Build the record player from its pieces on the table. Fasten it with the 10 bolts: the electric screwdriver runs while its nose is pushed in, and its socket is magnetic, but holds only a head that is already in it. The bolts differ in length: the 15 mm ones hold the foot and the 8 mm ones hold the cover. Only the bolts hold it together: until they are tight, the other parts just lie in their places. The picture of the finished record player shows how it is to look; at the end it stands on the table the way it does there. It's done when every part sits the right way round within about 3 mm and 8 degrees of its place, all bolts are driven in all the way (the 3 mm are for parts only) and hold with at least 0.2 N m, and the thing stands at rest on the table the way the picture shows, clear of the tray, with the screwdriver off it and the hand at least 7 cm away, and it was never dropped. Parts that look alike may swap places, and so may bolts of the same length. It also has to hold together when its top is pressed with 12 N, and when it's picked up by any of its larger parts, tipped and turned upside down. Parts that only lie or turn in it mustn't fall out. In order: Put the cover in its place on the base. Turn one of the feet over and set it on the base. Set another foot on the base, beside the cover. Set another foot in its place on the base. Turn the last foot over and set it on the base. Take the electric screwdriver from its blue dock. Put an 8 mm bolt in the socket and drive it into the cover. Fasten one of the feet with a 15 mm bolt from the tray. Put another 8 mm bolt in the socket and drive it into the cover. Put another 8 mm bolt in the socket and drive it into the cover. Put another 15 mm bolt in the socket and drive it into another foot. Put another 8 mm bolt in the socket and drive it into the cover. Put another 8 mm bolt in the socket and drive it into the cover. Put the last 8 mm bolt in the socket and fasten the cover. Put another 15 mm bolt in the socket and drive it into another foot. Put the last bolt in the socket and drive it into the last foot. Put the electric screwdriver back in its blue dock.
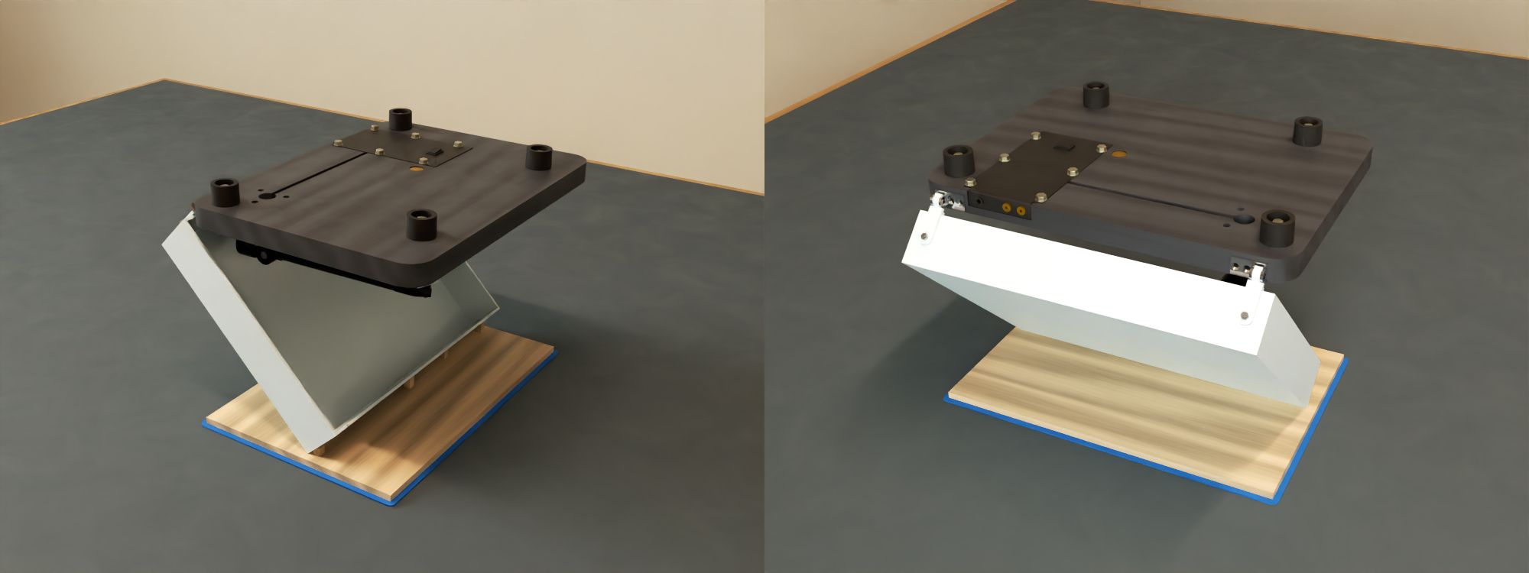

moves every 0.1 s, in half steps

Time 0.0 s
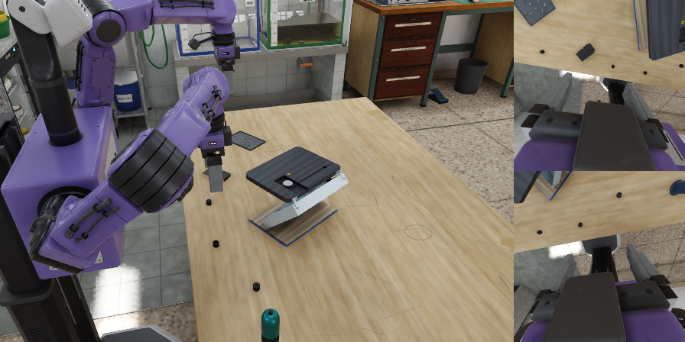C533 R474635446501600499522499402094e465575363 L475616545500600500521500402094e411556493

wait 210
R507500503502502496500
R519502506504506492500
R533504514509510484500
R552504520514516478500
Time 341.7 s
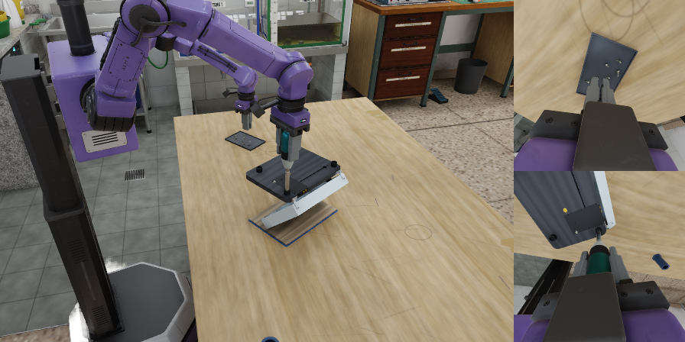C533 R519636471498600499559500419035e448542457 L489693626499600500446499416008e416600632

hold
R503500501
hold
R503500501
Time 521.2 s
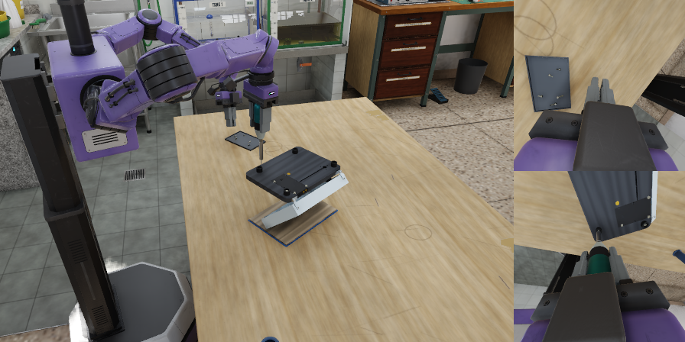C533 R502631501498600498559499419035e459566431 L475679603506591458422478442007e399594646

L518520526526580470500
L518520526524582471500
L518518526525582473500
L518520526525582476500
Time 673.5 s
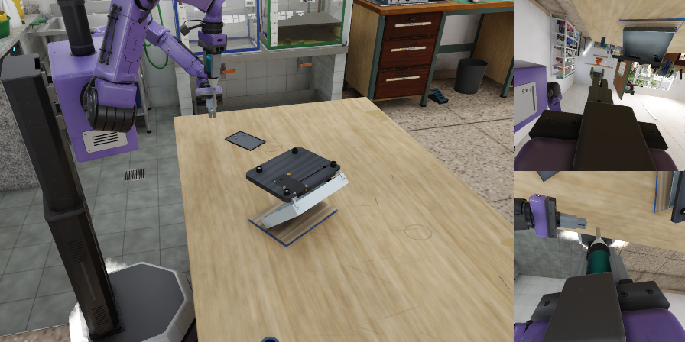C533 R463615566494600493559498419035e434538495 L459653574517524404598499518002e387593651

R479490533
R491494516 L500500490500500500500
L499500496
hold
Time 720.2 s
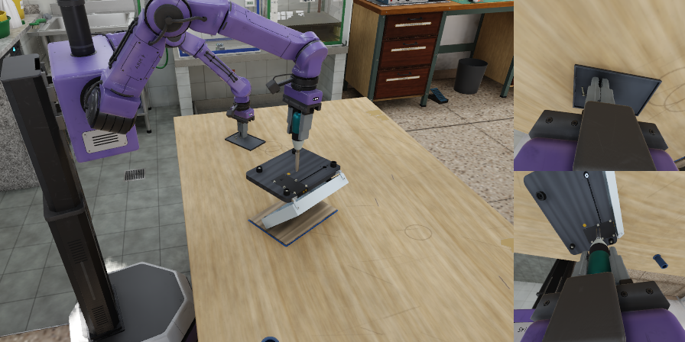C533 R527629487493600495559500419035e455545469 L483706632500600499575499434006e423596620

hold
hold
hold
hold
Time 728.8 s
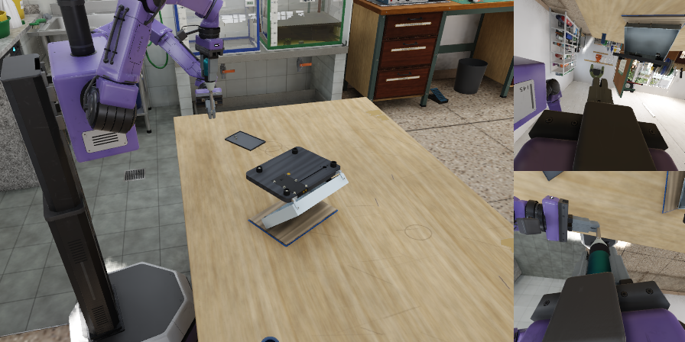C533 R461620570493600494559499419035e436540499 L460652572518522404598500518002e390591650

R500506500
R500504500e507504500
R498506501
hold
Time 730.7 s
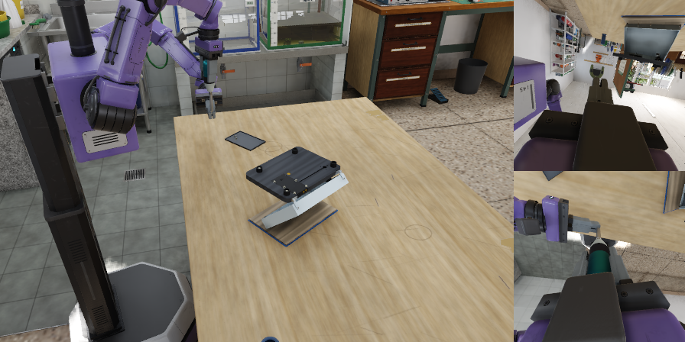C533 R460621571494600494558499419035e437540499 L460653572518522404598500518002e390591650

R500500493
R503500493
R505498497
R506498501
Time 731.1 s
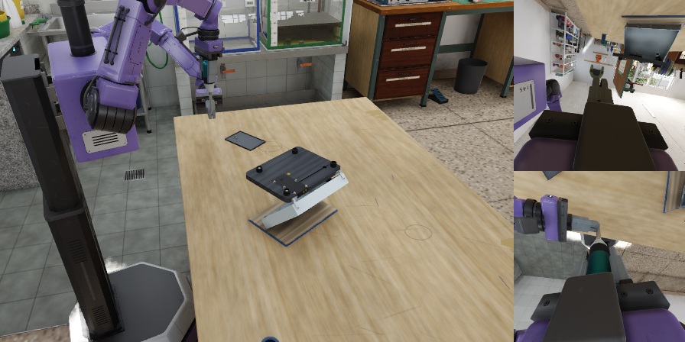C533 R460621570493600495559500419035e437540498 L460652572518522404598499518002e390591650

R502500503
R501500504
R498500504
R496500501
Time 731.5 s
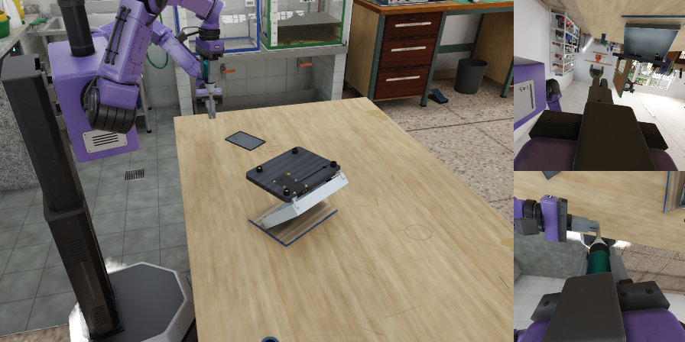C533 R461621570493600494558499419035e437540499 L460652572518522404598500518002e390591650

hold
hold
R499498498
R502498499500508500500
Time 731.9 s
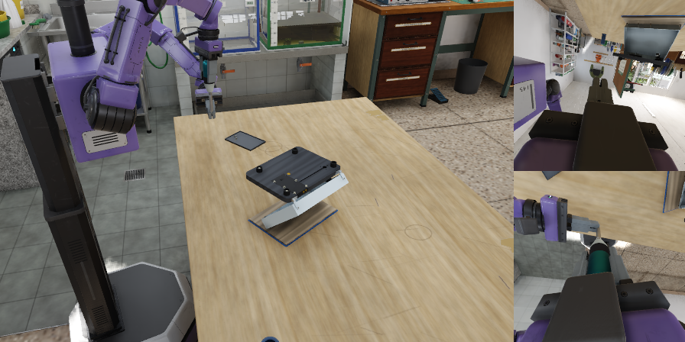C533 R460621570494600494558499419035e437540499 L460652572518522404598499518002e390591650

R502500499500522500500
R500500500500538500500e502498496
R498502501502548499500
R498500501502554499500
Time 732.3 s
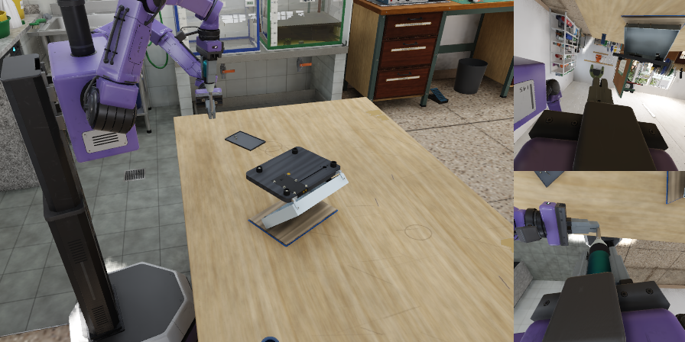C533 R460621570493600495546499411035e437540498 L460652572518522404598500518002e390591650

R500500500502556499500e499498496
R501500502500548500500e507500493
R501500502500532500500
hold
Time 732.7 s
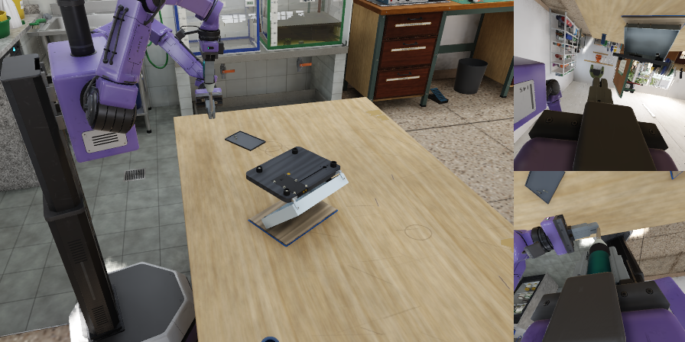C533 R460621571492600497521499402035e437540498 L460652572518522404598499518002e390590650

hold
hold
hold
hold
hold
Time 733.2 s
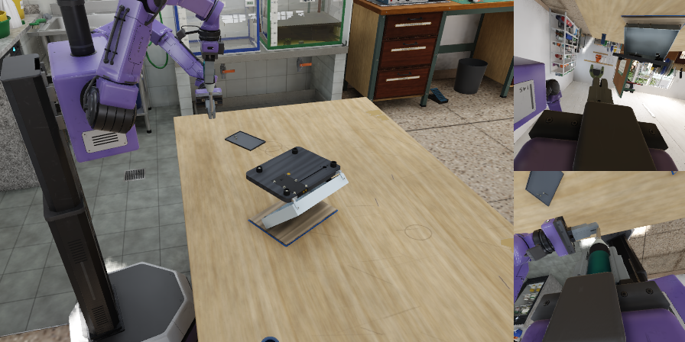C533 R460621571491600497519499402035e437540498 L460652572518522404598500518002e390590650

R500500500502510499500
R500500500502526499500
R498500501502540499500e491496497
R498500501501550497500e498498494
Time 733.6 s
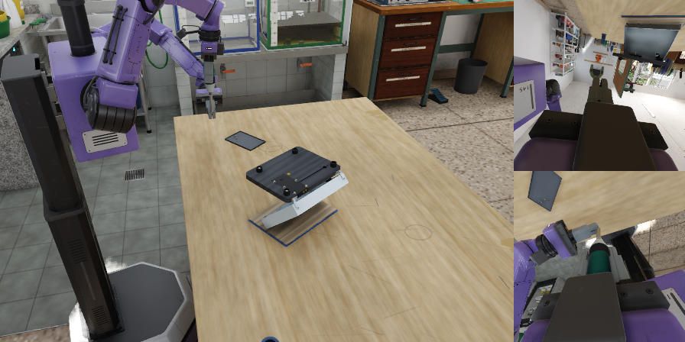C533 R460622571491600499506499400035e436539498 L460652572518522404598500518002e390591650

R498500501499554498500
R498500501500554500500
R500498500500546500500e495496496
R498498501500532500500
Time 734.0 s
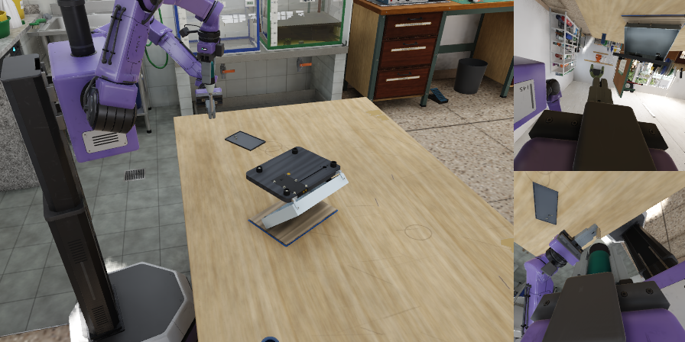C533 R460622571491600501479499402035e435539497 L460652572518522404598500518002e390591650

hold
hold
hold
hold
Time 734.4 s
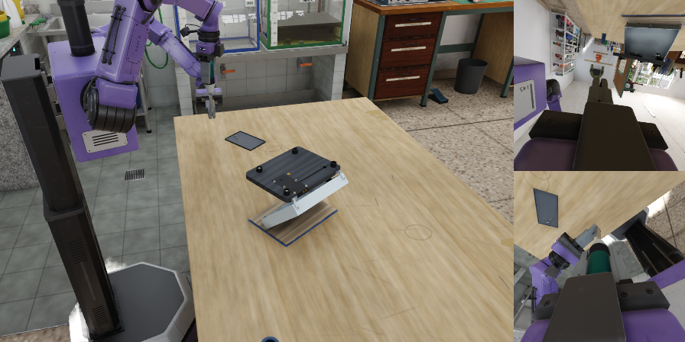C533 R460622571491600501474499403035e435539497 L460652572518522404598500518002e390591650

hold
hold
L500500500500500500514
L500500500500500500508
hold
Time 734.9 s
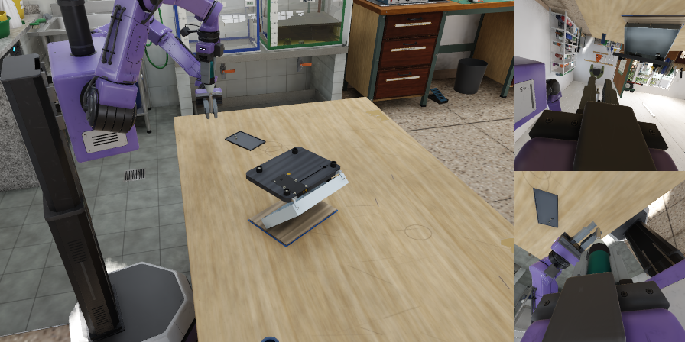C533 R460622571491600501475499403035e435539497 L460652572518522404598500518015e390591650

hold
R500492500
R500484500
R500474500
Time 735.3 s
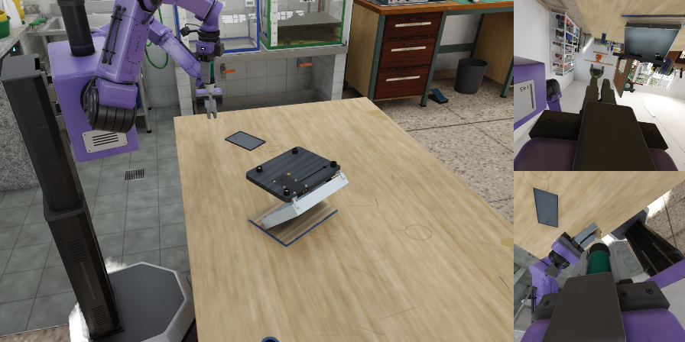C533 R460621571491600501475499403035e435539497 L460652572518522404598500518010e390591650

R500468500
R499470498
R499478498
hold
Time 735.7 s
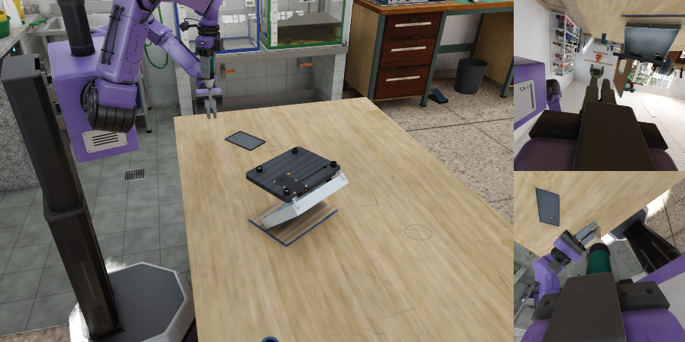C533 R460617571491600501475499403035e435538496 L460652572518522404598500518010e390591650

hold
hold
hold
hold
hold
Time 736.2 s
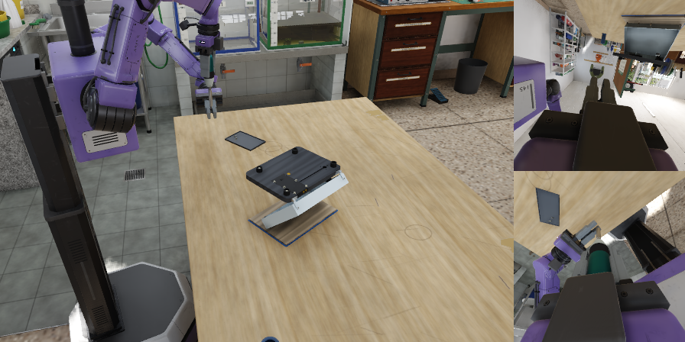C533 R460617571491600501475499403035e434538496 L460652572518522404598500518010e390591650

hold
hold
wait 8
R505498494500498500500 L499502506
R511498485502494499500 L497506514
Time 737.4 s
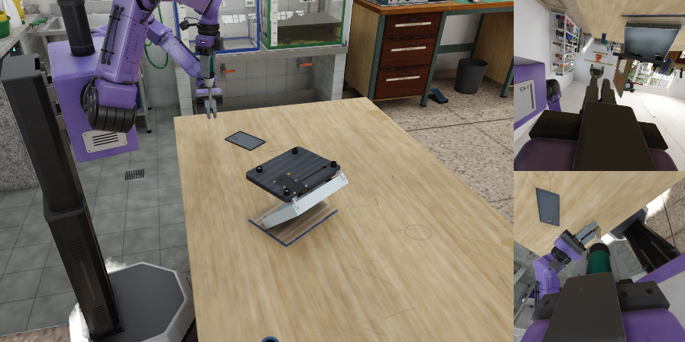C533 R460617571491600501475499403035e434538496 L460652572518522404598500518010e390591650

R526500468502488499500 L495512528503502498500
R540500449502482499500 L494518538508504494503
R557504425500476500500 L496524544520508486503
R571508408499472498500 L500530546532514476495
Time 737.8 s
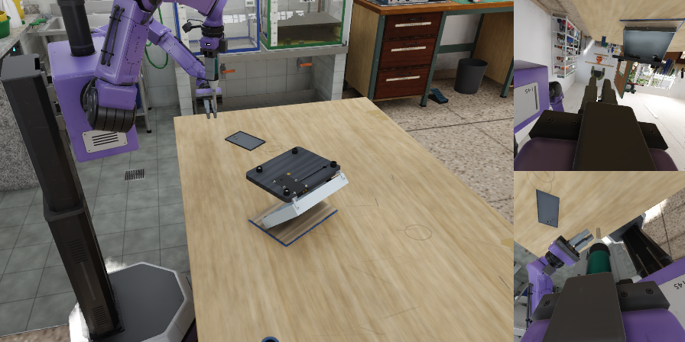C533 R465617565492600501482500402035e437537490 L459655577517524404599497516013e389591650

R582512396499468498500e546506425 L505532543543522464500
R585514391499466498500 L509534538551528453500
R586514388500464500500 L509534535552536445500
R585514384500462500500 L511534534550542439500
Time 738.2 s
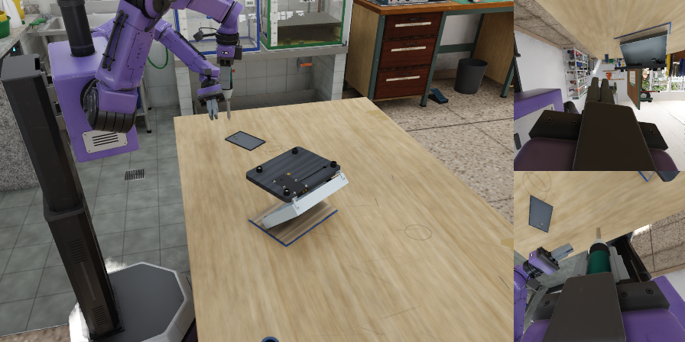C533 R477619549492600500500500400035e444538479 L460660583512543411596473500006e390586649

R585514384499462498500 L510534537545546438500
R584514382499462498500e539526415 L510532537542552437500
R585514387499464498500 L511532538538554438500
R586514388497464499500 L514530539536558439500
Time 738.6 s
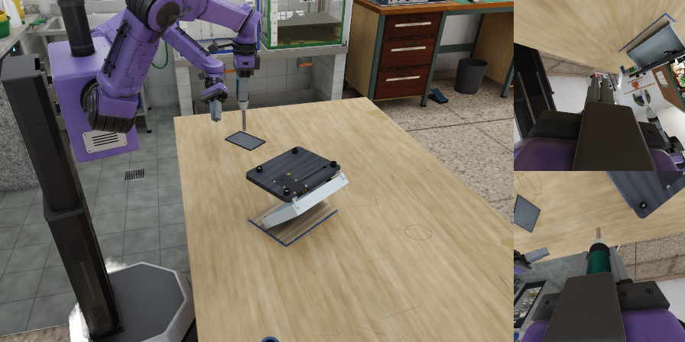C533 R490622532493600499519500402035e450542466 L461665589508559420579447469006e392584647

R586516388498464501500 L515530536532560440500
R587514390498464501500e532540430 L515530536530562441500
R587514390500464500500 L513530537528566442500
R587514390499464498500 L512530535528568445500
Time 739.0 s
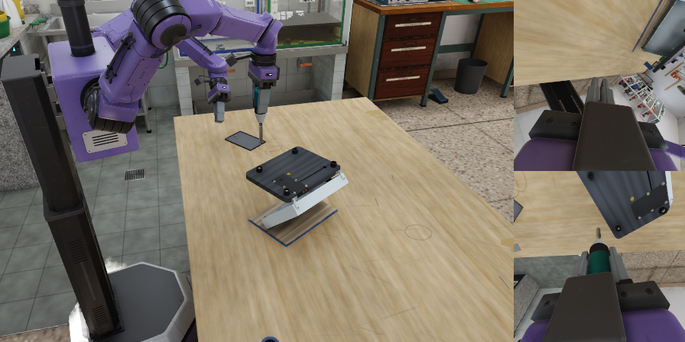C533 R503624515493600497538500407035e455548455 L463670595504570428544435439006e394586646

R585514391499466498500 L513528537526570446500
R580514397499468498500e526546449 L513528537523570448500
R568518412498472501500 L514530539521572449500
R552520431498478501500 L514530539519574450500
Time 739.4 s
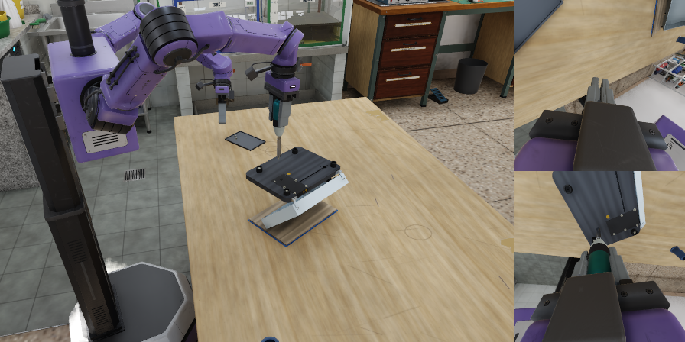C533 R516627499494600496553500415035e459554447 L466675601500578437499437422006e397588646

R533520456499486498500 L514530539519576453500e513530498
R518514476499492498500 L514530539517576454500
R506506491 L513530537517578457500
L512528535517578457500
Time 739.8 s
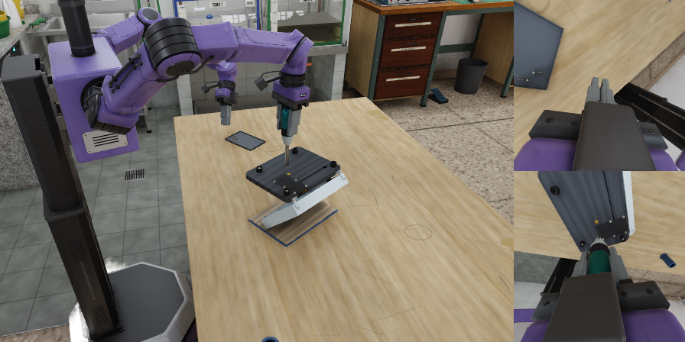C533 R520630494494600495558499419035e460558444 L469680607496584446454450426006e399593645

L514526534515580458500
L515526536515582461500
R500498500 L514526539511582463500
L511528538511584466500
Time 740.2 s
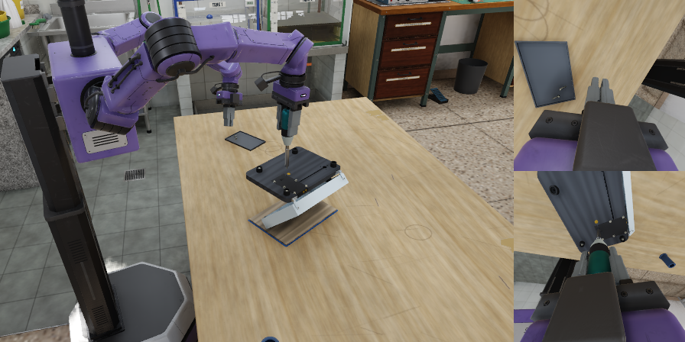C533 R520630494494600495559499419035e460558444 L472684612493589455419468451006e401596644

L513528540509584467500
L513528540509586467500e514534493
L514528539509586470500
L514526539507586471500
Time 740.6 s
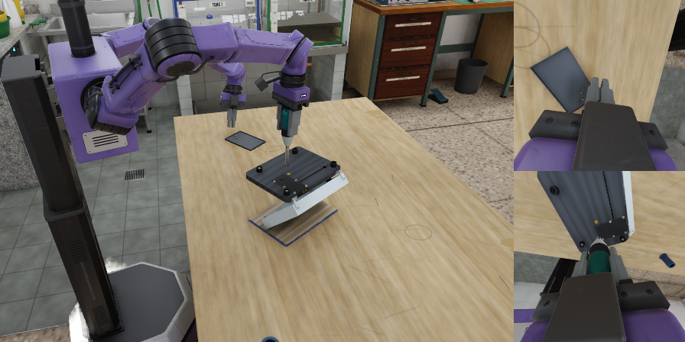C533 R520630494494600495559499419035e460558444 L475688618489592463401485492006e404601643

L515524536508580476500
L513522533507574478500
L510518525505558482500
L507512517502542489500
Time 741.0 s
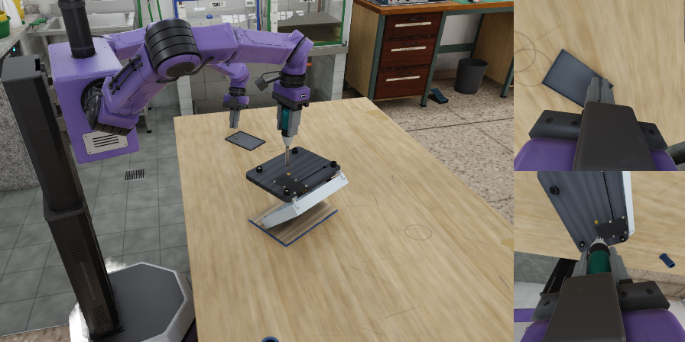C533 R520630494494600495559499419035e460558444 L477691622487595470405497531006e406605641

L503506512502524492500
L502502506501512497500
hold
L498500501
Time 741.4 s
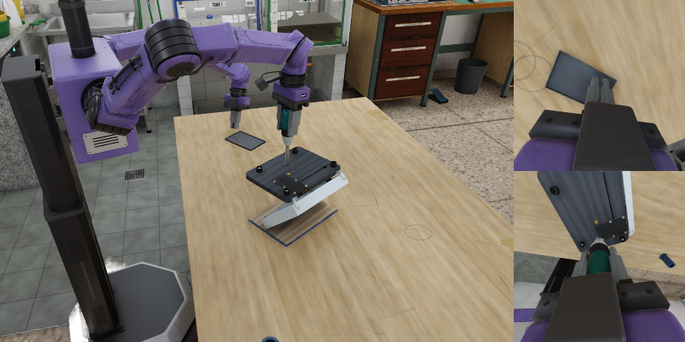C533 R520630494494600495559499419035e460558444 L478692624487595472409499541006e407606640

hold
hold
hold
hold
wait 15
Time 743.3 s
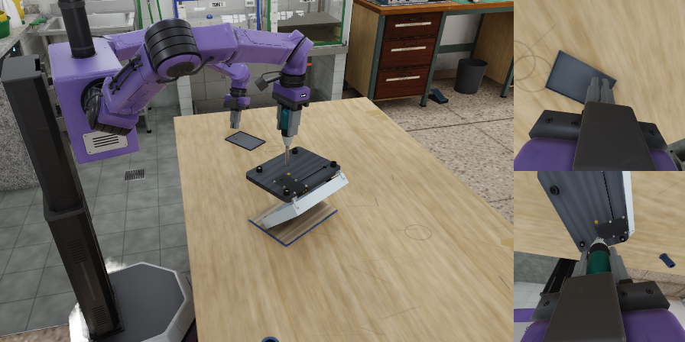C533 R520630494494600495559499419035e460558444 L478692624487595472409499541006e407606640

hold
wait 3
R497500499
R497502499
R496508501
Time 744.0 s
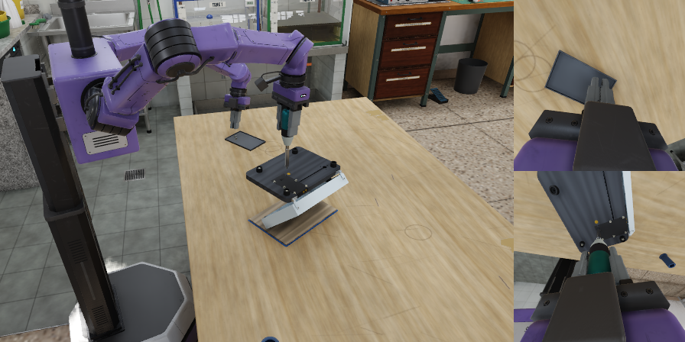C533 R520630494494600495559499419035e460558444 L478692624487595472409499541006e407606640

R496512501
R496518501
R497518499
R497518499
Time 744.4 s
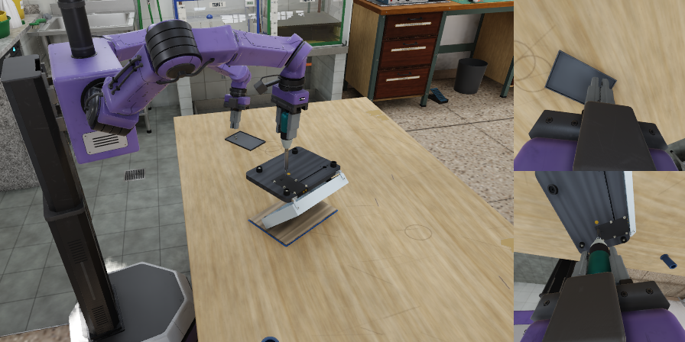C533 R520633494494600495559499419035e460559444 L478692624487595472409499541006e407606640

R497514499
hold
hold
hold
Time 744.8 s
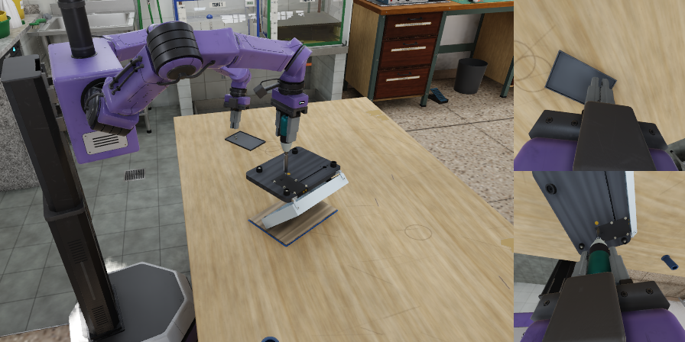C533 R519635494494600495559499419035e461559444 L478692624487595472409499541006e407606640

hold
R500498500
hold
hold
hold
hold
hold
hold
hold
hold
hold
hold
R500498500
hold
hold
R500496500
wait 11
R500500500
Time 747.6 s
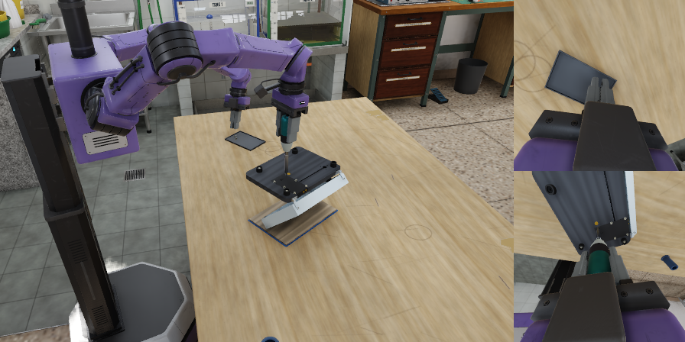C533 R520635494494600495559499419035e461559444 L478692624487595472409499541006e407606640

R500504500
R500506500
R500508500
R497506499
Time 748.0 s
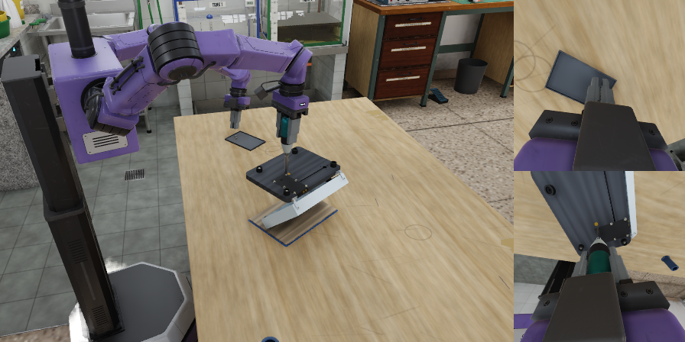C533 R520636493494600495559499419035e461560444 L478692624487595472409499541006e407606640

R497506499
R497504499
R500504500
R500504500
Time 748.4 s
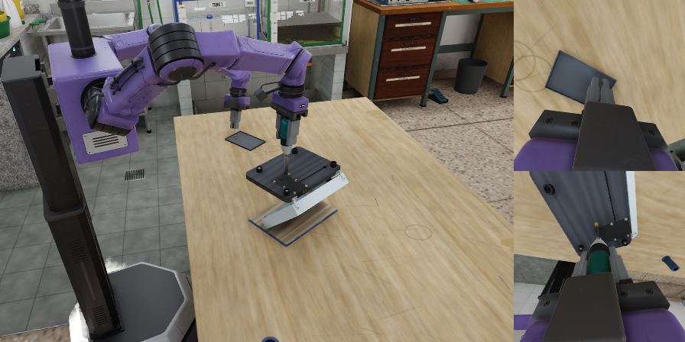C533 R520637493494600495559499419035e461560444 L478692624487595472409499541006e407606640

R500498500
hold
hold
hold
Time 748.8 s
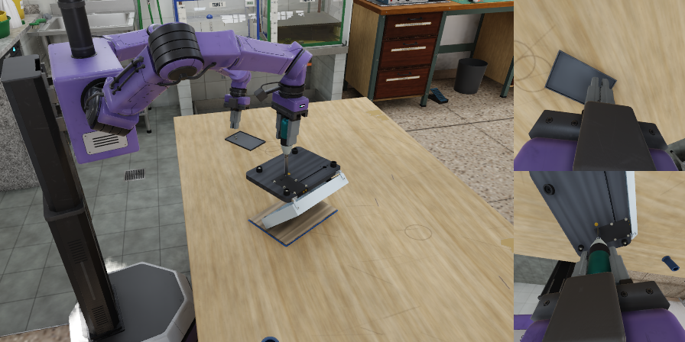C533 R520637493494600495559499419035e461560444 L478692624487595472409499541006e407606640

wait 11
R498500501
R498504501
R500506500
R500510500
hold
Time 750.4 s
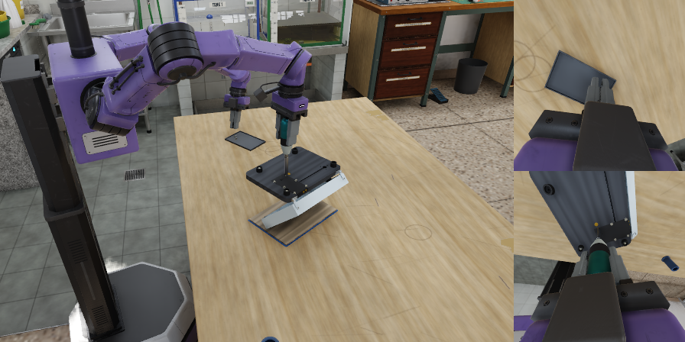C533 R520637493495600495559499419035e461560444 L478692624487595472409499541006e407606640

R500508500
hold
hold
R500508500
